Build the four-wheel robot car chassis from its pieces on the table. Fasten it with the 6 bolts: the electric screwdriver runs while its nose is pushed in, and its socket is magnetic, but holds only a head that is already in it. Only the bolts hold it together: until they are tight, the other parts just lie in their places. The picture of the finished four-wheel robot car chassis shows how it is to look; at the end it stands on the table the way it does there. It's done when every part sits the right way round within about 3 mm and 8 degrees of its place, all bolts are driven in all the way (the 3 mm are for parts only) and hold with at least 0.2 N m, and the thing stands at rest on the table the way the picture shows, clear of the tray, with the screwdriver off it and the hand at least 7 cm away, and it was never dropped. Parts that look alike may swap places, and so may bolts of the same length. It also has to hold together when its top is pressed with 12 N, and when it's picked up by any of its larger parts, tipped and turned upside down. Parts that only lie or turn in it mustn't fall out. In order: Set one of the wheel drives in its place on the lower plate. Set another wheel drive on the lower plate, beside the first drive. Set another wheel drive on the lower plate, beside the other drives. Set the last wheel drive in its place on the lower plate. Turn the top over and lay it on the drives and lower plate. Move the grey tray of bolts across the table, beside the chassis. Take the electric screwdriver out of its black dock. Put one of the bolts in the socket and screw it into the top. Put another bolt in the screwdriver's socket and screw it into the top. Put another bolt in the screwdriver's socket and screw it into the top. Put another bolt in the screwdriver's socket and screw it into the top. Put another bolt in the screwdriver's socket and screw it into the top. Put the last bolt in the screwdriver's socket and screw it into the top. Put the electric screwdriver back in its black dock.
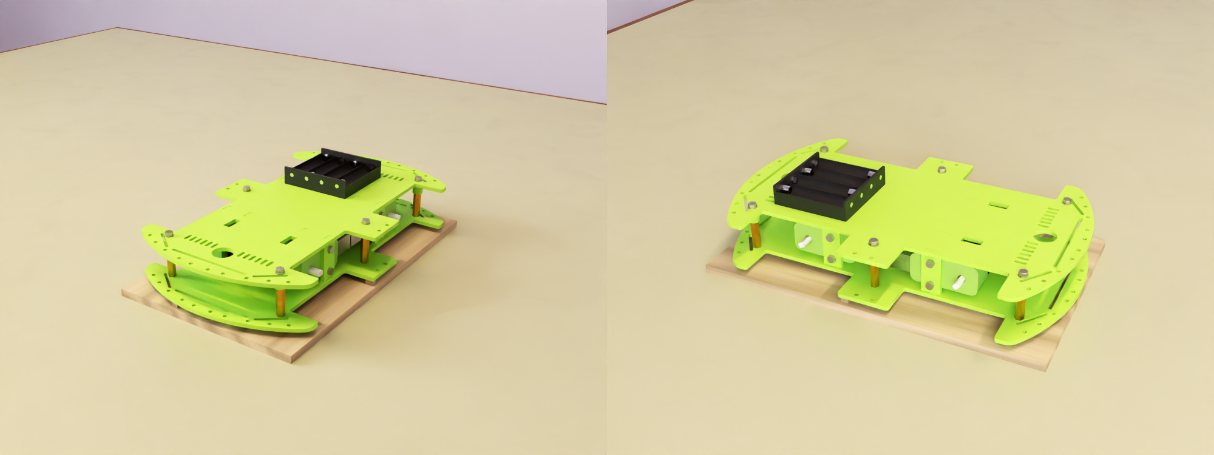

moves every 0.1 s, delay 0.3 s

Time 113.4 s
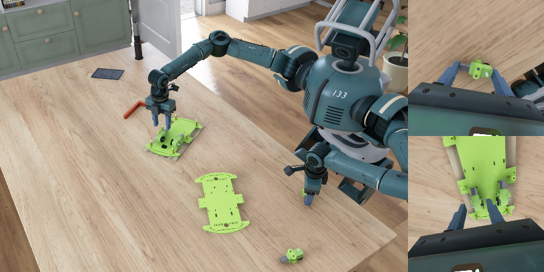C538 R460736571500600500589500454046e517668619 L590749489504598520521480596069e642683427

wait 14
R501499499500499500508 L500498500
R505498496499494499500 L500492499
R510495493496487498500 L499485500
R518492490493478497500 L497477502501497500500e500487501
R524490487491470497500 L493473505502492499500
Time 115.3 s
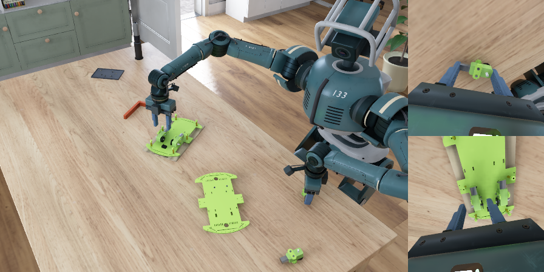C538 R460736570500600500590500456053e517668619 L590748489504598520521480596068e642683427

R527489484490466497500 L485477508503483499500
R527489483489465498500 L478485511505476499500
R527489482488465499500 L473490512506472498500
R528488483487466500500 L471492513507471498500
